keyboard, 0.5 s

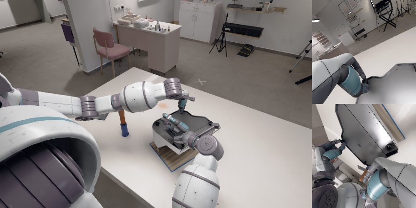R 34 587 613, -71 -35 61, -17 93 33, 13, tips 21 35 153, 23 82 155, 9 54 93. L 143 690 806, 4 100 4, -38 5 -92, 7, tips 22 -39 153, 24 -78 155, 9 -55 81. Base. Camera 884, -1 63 78, 100 1 0

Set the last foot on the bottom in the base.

L> d1 f4 x7
